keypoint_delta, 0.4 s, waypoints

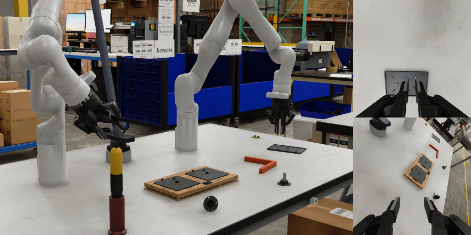R -189 283 1354, 48 72 49, 87 -43 -22, 50. L 441 414 2018, 0 100 0, -88 0 48, 13. Camera 1275, 0 18 98, 100 -1 0

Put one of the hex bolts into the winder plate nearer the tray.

R500500500500500500500500500 L571534587506500498498500502
